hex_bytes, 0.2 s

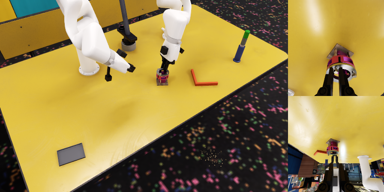R -67 725 882, 58 71 41, -57 0 82, 11. L 125 809 1008, -21 97 -14, 58 1 -82, 11. Camera 1674, 0 73 69, 100 -1 0

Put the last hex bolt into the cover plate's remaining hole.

800800800800800800E05800800800800800800B87
